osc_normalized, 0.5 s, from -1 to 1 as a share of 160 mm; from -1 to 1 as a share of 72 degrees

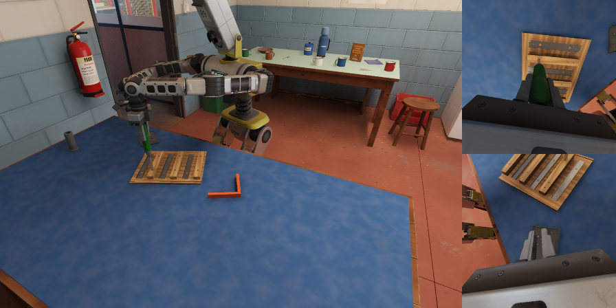R 422 -260 127, 0 65 -76, 100 0 0, 12. L 563 28 202, 0 1 -100, -81 -59 0, 28. Base. Camera 977 959 734, -59 -60 -55, -71 70 -1

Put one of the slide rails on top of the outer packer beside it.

[0.000, 0.000, 0.000, 0.000, 0.000, 0.000, 0.79, 0.000, 0.001, 0.043, 0.000, -0.005, 0.002, 1.00, 0.000, 0.000, 0.000]
